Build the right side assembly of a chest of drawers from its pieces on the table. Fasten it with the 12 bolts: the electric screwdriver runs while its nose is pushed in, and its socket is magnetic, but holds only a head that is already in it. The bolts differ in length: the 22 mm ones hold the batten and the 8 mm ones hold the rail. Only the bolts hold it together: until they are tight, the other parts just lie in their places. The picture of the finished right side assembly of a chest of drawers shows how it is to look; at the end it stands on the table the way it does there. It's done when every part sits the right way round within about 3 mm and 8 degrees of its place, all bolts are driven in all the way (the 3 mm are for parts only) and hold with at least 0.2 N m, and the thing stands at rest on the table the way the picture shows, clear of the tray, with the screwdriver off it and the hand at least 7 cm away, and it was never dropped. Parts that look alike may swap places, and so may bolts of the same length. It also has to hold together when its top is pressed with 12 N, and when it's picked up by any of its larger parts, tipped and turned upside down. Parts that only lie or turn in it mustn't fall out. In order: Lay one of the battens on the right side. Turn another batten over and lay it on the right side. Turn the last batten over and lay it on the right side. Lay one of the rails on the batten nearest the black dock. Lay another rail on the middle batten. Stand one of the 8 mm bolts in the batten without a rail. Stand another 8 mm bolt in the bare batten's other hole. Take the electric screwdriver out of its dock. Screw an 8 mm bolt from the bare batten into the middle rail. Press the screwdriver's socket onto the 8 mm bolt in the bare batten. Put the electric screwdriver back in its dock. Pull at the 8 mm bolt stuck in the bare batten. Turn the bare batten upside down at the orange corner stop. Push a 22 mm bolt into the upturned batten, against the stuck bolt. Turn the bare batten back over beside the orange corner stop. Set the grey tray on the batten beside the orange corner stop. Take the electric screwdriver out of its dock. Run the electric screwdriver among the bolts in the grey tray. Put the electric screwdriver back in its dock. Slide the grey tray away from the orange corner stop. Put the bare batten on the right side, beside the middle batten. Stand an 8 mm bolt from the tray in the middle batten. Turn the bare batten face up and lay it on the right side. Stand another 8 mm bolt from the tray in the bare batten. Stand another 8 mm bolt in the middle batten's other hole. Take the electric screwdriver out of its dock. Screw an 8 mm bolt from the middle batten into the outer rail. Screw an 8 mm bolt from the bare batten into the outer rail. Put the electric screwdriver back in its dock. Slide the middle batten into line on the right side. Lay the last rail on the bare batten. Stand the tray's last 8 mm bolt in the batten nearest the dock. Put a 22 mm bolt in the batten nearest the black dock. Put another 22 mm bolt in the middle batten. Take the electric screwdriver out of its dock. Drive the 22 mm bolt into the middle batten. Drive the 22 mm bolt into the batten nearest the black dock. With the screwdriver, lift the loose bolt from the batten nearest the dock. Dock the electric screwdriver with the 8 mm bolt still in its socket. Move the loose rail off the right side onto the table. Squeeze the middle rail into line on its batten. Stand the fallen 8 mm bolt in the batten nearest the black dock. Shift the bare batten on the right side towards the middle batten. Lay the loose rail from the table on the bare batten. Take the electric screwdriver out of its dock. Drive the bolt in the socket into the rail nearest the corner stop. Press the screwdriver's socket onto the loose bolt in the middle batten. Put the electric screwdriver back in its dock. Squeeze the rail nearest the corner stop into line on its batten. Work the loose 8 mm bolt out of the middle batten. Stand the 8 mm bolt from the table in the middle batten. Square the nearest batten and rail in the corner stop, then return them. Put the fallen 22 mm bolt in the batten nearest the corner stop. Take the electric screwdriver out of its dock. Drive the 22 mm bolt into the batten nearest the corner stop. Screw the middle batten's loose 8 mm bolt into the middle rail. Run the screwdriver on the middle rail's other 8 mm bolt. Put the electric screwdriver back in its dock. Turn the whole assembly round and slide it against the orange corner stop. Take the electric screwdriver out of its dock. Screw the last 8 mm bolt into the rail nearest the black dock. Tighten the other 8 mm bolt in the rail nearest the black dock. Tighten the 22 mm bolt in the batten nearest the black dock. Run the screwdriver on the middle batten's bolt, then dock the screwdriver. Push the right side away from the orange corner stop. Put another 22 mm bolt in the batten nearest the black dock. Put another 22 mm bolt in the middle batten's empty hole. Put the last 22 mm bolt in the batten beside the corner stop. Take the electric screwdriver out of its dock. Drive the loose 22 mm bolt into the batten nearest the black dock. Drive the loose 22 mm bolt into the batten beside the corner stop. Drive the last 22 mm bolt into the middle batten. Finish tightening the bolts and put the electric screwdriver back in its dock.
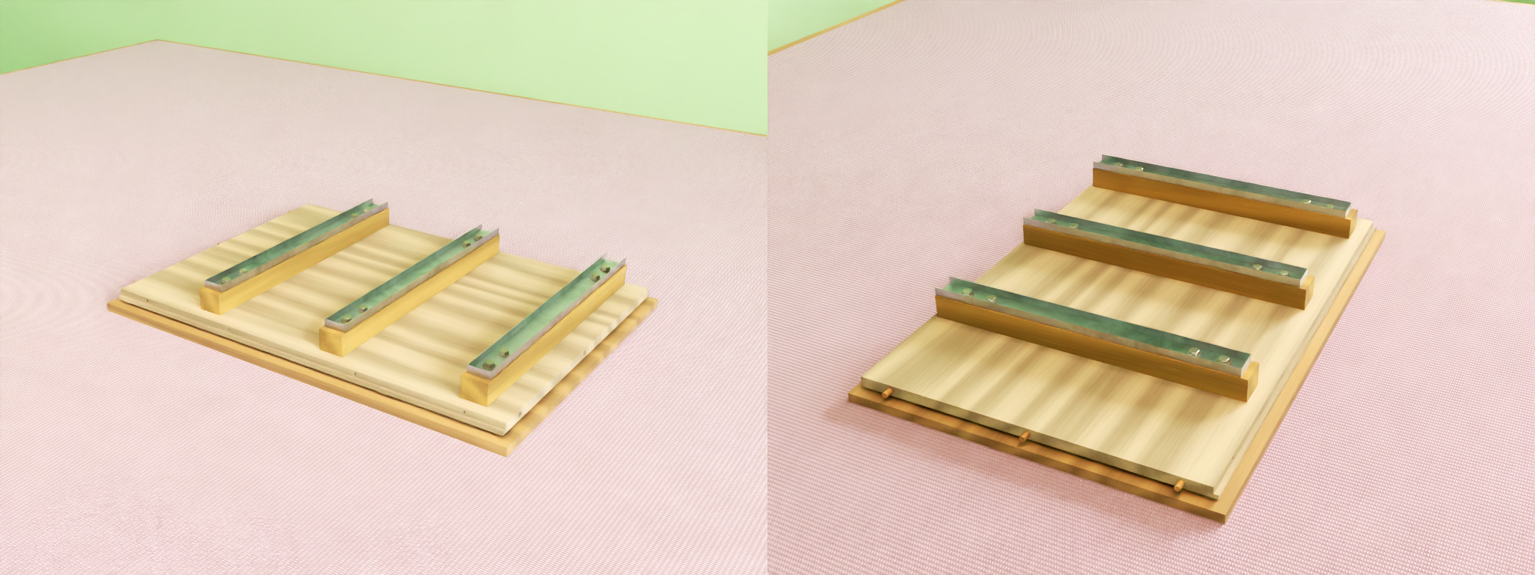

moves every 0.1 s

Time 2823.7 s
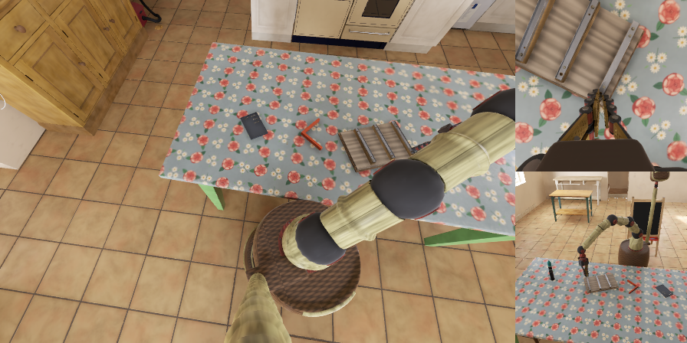C566 R684700367489598517575497567006e616575309

hold
hold
R500499498
R500500498
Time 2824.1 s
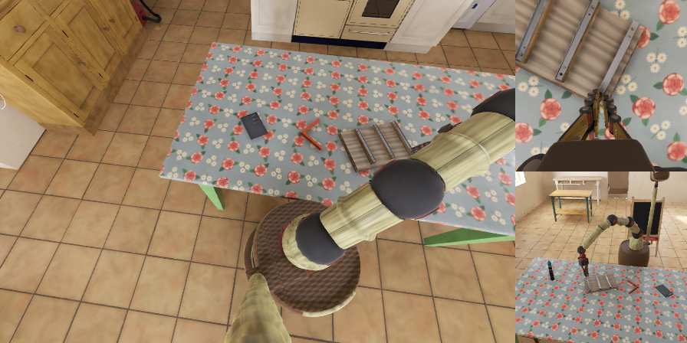C566 R684700367489598517574497567006e616575309

R499502499
R499498499
hold
hold
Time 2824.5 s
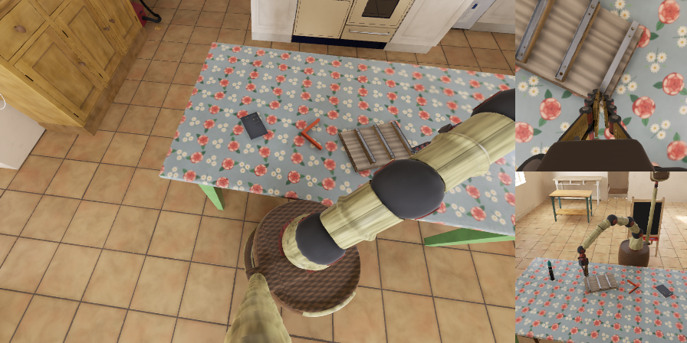C566 R684700367489598517575497567006e616575310

hold
hold
hold
hold
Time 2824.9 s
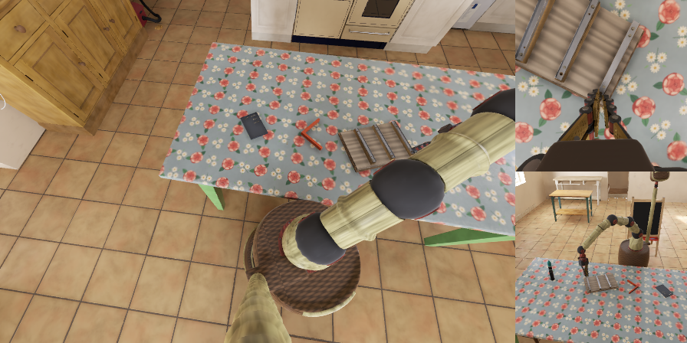C566 R684700367489598517575497567006e616575309

hold
hold
hold
hold
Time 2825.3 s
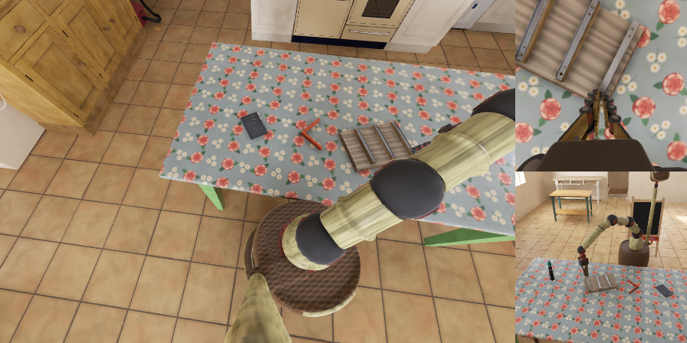C566 R684700367489598517575497567006e616575309

hold
hold
hold
hold
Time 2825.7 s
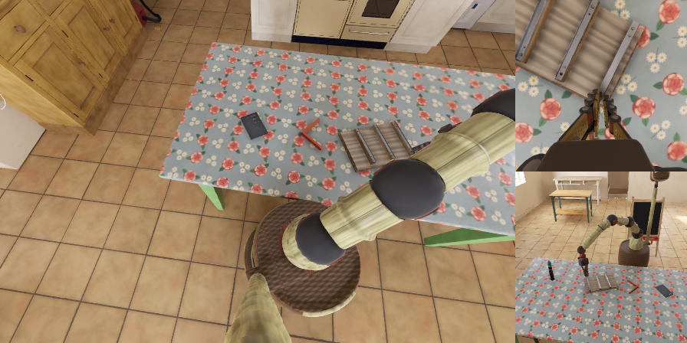C566 R684700367489598517575497567006e616575309

hold
hold
hold
hold
